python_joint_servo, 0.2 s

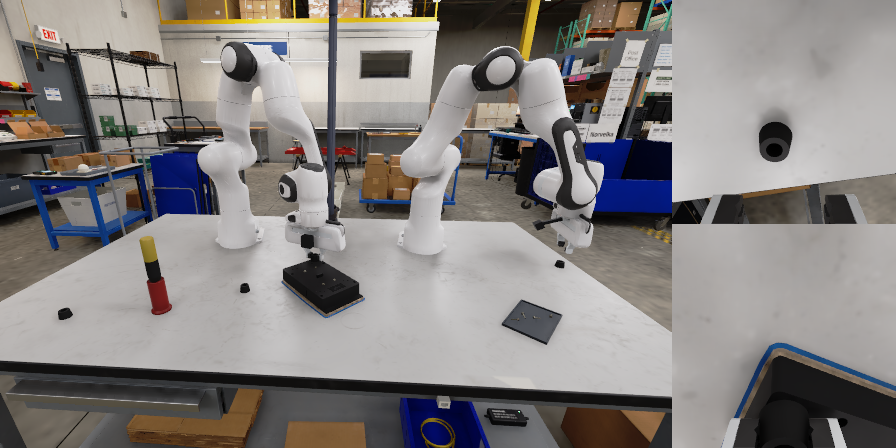R joints 74 14 -15 154 15 12 -111, 287 -25 61, 1 1 -100, 40 92 2, 25. L joints -40 19 -30 144 27 22 -14, 181 801 73, 0 0 -100, -98 18 0, 44. Camera 1169 94 487, -94 -6 -34, -6 100 1
right.servo_j([1.296, 0.236, -0.260, 2.694, 0.265, 0.213, -1.943])
right.gripper.move(0.025)
left.servo_j([-0.699, 0.331, -0.530, 2.511, 0.463, 0.381, -0.246])
left.gripper.move(0.044)

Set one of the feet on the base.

right.servo_j([1.291, 0.233, -0.259, 2.699, 0.266, 0.215, -1.948])
right.gripper.move(0.000)
